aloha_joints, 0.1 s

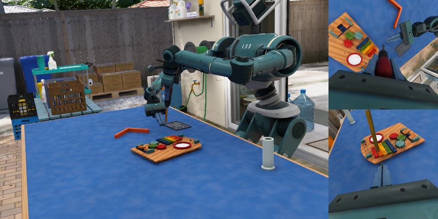R joints 72 50 -96 85 -41 44 -85, 500 -127 72, 6 81 -58, 100 -6 2, 2. L joints 85 21 -74 82 -82 83 20, 505 -6 234, -4 -43 -90, -63 -69 36, 34. Torso joints 358. Base. Camera 1083 1354 520, -37 -90 -23, -92 39 -7
[1.487, 0.372, -1.285, 1.424, -1.423, 1.447, 0.351, 0.31, 1.249, 0.867, -1.673, 1.484, -0.710, 0.767, -1.490, 0.02, 0.358, 0.000, 0.000, 0.000]

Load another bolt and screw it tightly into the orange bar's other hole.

[1.480, 0.355, -1.292, 1.419, -1.434, 1.433, 0.356, 0.00, 1.233, 0.825, -1.669, 1.471, -0.702, 0.728, -1.457, 0.00, 0.358, 0.000, 0.000, 0.000]
